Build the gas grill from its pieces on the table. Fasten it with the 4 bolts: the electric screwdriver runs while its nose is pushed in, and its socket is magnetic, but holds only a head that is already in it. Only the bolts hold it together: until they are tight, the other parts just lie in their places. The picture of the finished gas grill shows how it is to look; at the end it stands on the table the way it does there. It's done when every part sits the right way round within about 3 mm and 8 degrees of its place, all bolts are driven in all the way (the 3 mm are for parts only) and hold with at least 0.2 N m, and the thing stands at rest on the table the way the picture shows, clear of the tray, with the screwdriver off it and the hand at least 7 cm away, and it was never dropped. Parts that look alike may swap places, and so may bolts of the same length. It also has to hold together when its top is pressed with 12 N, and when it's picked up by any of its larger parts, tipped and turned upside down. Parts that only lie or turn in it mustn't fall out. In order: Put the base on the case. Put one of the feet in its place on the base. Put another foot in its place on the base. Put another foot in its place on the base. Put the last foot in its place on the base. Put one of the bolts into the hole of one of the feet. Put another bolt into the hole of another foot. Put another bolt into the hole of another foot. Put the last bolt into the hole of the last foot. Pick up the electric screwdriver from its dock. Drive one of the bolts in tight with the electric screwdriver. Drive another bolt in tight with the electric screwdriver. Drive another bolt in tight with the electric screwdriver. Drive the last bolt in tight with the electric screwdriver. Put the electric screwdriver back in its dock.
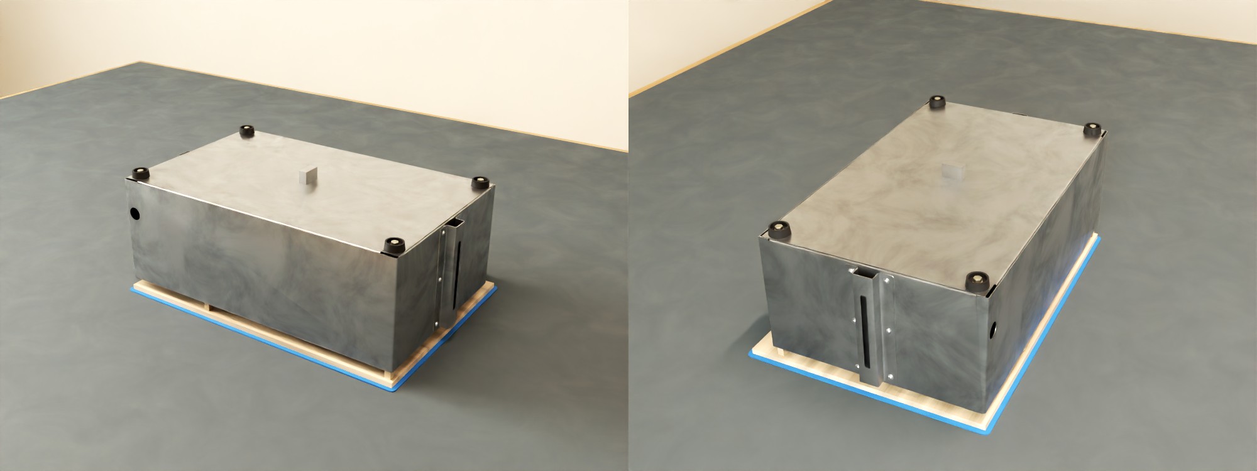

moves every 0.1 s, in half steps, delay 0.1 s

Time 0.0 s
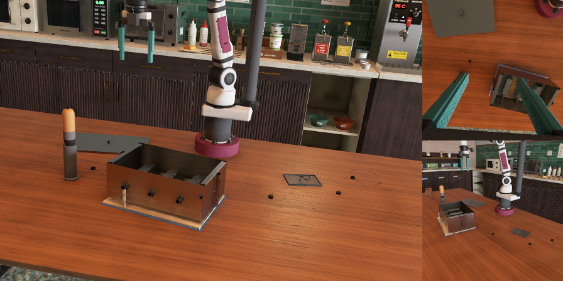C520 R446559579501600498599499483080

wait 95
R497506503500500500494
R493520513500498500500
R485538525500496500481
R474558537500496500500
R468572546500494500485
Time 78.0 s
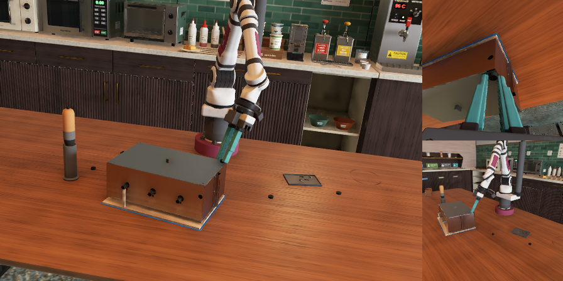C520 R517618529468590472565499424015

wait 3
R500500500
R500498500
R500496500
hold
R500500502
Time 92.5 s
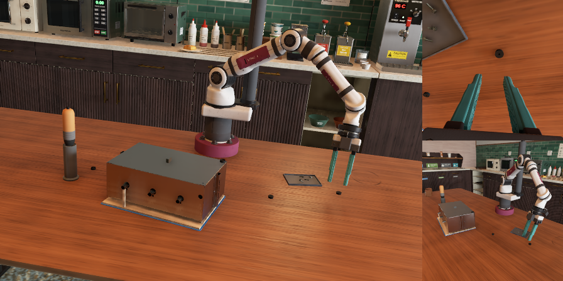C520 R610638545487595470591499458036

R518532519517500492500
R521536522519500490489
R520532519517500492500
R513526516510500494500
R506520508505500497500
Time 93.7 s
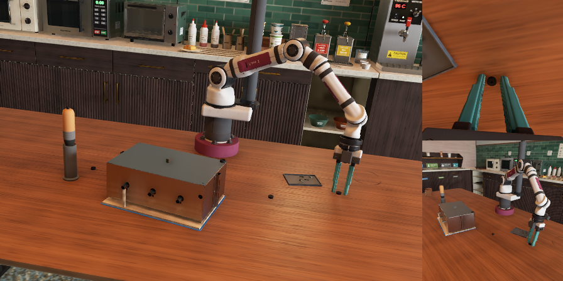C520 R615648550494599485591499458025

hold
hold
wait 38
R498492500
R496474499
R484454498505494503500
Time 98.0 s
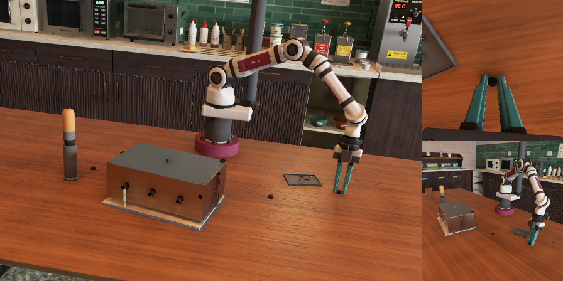C520 R615647550494599484591499458015

R454442495515480512500
R426438490526468519500
R413440486531462524500
R405442484534460527500
R399444483534456527500
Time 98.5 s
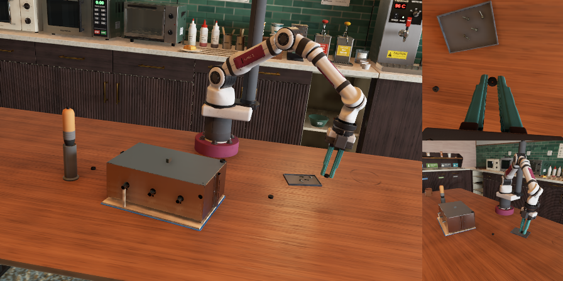C520 R599631548483599500597516483015

R395448484536454528500
R393456481538454530500
R389462480538452530500
R389466480538450530500
R388466480540450531500
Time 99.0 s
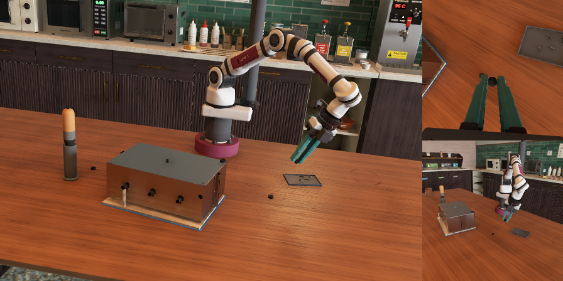C520 R570618543457588519588535533015

R388466478540452531500
R390464476538450530500
R389464474538450530500
R388466472540450531500
R389474472540448531500
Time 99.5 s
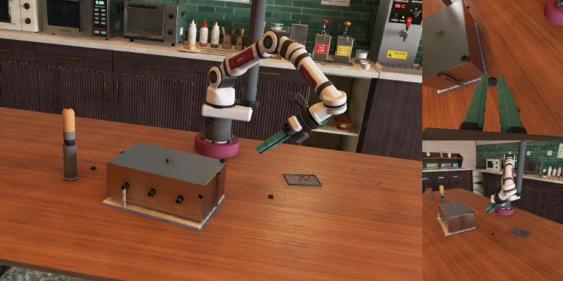C520 R540608536429567520553533578015

R390484470538448530500
R390496470538448530500
R396506472538450528500
R406514472535454525500
R427524477528462519500
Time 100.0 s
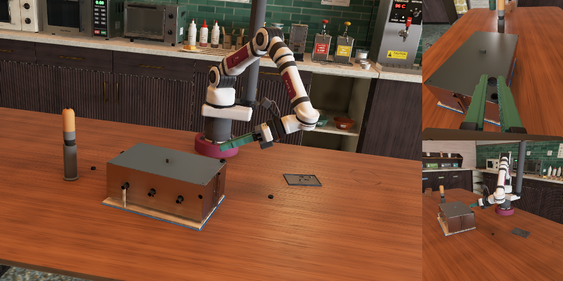C520 R511606527409541502506509599015

R462532486516478510500
R489532495505492503500
hold
R500506500
hold
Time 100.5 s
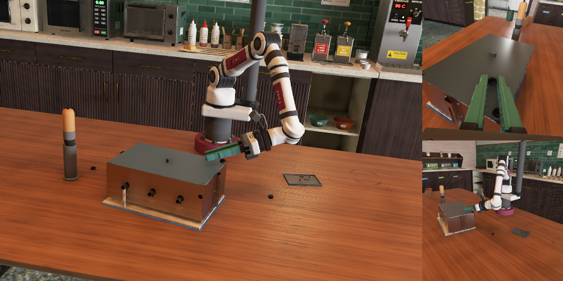C520 R504612525407535493492499600015

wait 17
R500502500
R502506500
R502508499
R500510498
R498508500
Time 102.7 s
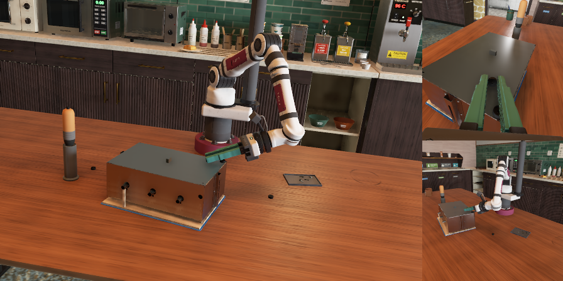C520 R504614525407535493492499600015

R500504500500500500515
R500502500500500500508
hold
hold
hold
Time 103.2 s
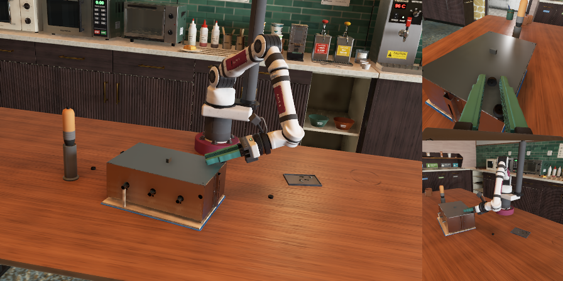C520 R504615525407535493492499600023

hold
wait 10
R500496500501500494500
R502492500502500484500
R502490500502500469500
R500494500504500453500
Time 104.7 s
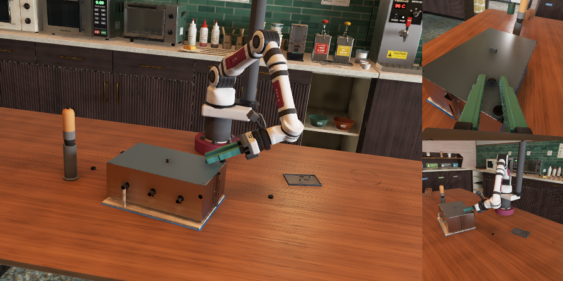C520 R504614525410543493492499600023

R498496500506500444500
R500498500505500439500
R500500502506502437500
R500500500506502437500
R500500500506500437500
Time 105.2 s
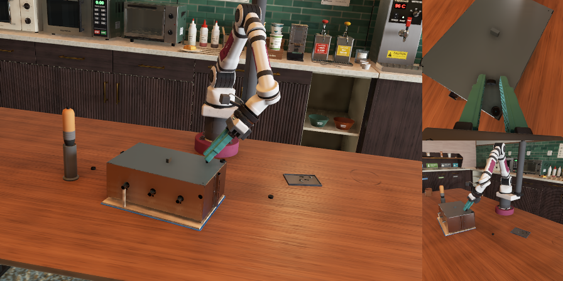C520 R504614525444583496491498600023

R500502500506500437500
R500502500505502439500
R500504500505502439500
R500506500505500439500
R500508500505500441500
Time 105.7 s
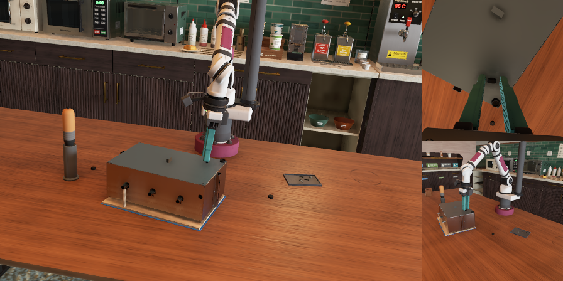C520 R504616525503600501491499600023

R498508500504500452500
R498506500503500466500
R500504500501500480500
R500502500501500490500
hold
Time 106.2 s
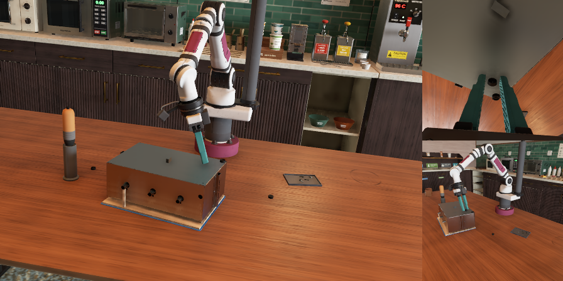C520 R504617524531595503491500600023

hold
hold
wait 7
R500502500
R500504500
R500504500
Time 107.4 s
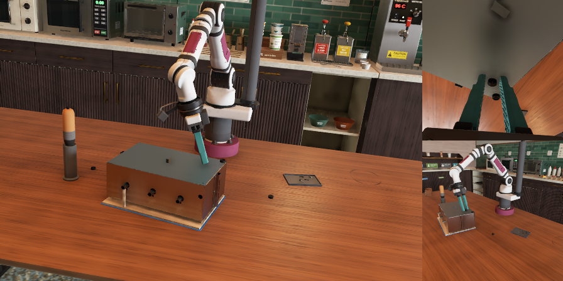C520 R504618524532595503491500600023

hold
hold
R500500500500500500486
hold
hold
hold
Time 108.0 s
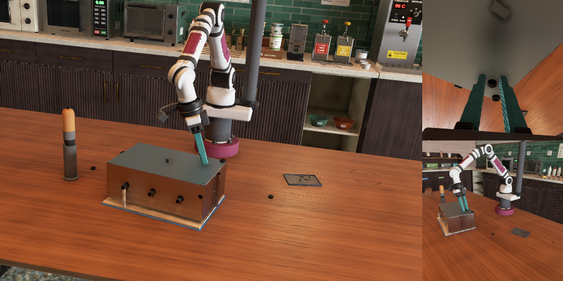C520 R504618524532595503491500600016

hold
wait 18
R500498500500500502500
R501486496499500506500
R500476492497498512500
R497484479495496528500
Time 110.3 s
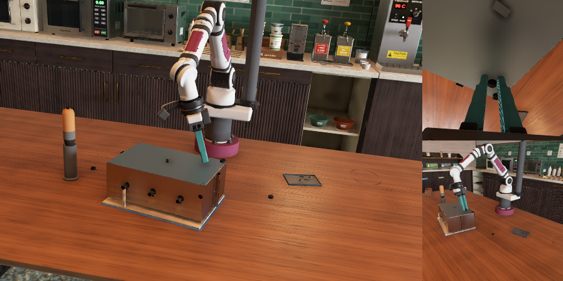C520 R504616524529596503491500600015

R494498466490494547500
R494504459487492559500
R496502458486492563500
R497498456484492562500
R495496453484490562500
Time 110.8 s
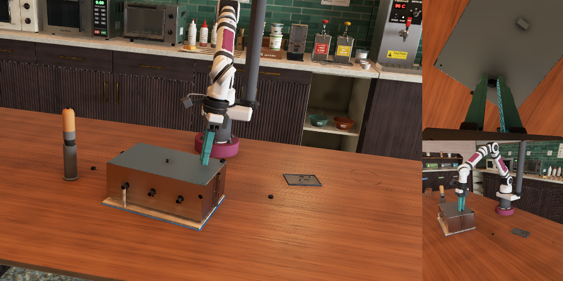C520 R502615515483598495484503599015

R495494455484490564500
R497494456484492564500
R499492454484492564500
R499488454486490564500
R499486454485490566500
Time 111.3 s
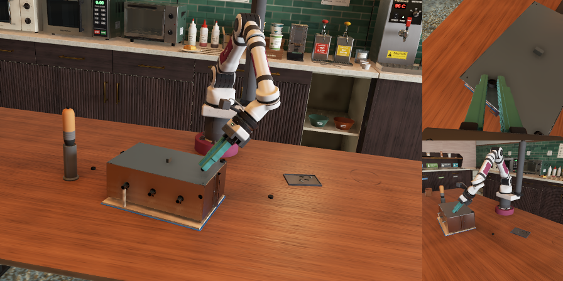C520 R501612503433572480475503597015

R501488455483492566500
R503488457485492560500
R503492462488492555500
R504508476491494537500
R502524490496496517500
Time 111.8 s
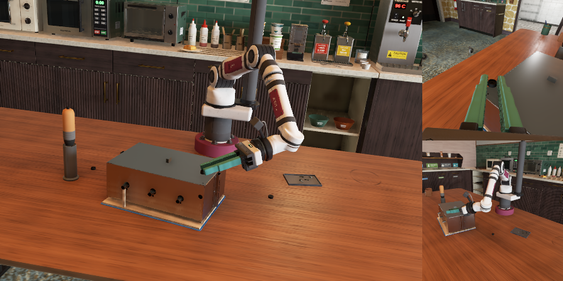C520 R502608492408526469468499595015

R500520498
hold
hold
R498500500500500500500
hold
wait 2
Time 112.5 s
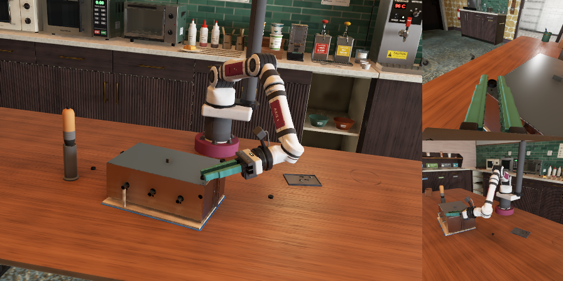C520 R502611491408522468466499594015

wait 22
R500502500
R500510500
R500516500
R500514500
R500510500
hold
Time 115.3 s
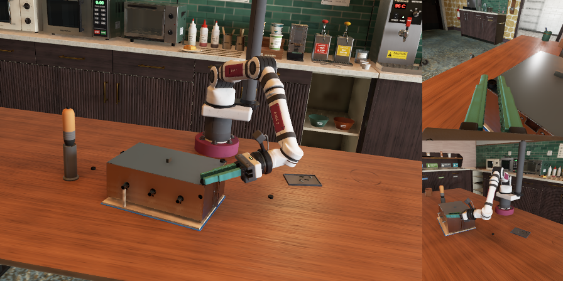C520 R502614491408521468467499594015

hold
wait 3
R500500500500500500514
R500500500500500500507
hold
hold
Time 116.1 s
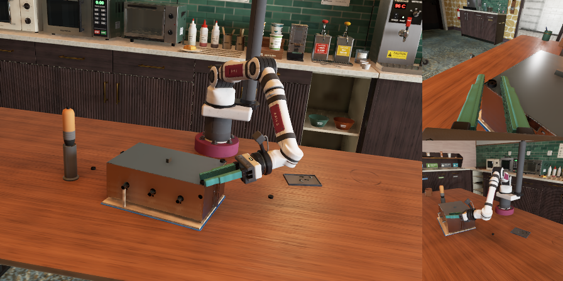C520 R502614491408521467466499594022

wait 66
R500494500
R502480500
R511466505504500493503
R534464521512498476500
R557470537520494460506
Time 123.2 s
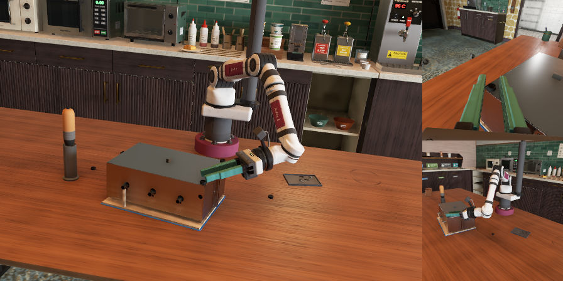C520 R503611491408524467466499594022

R573484547525494451500
R579500555528494445504
R582518558531494444500
R580532557531494444500
R578538559531492442500
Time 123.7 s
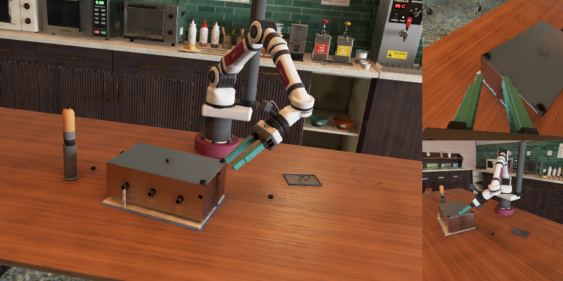C520 R521609504430566472458494591032

R577538561531492442500
R577538563531494442500
R576542565531494442505
R576550565529494443500
R571558561528494445500
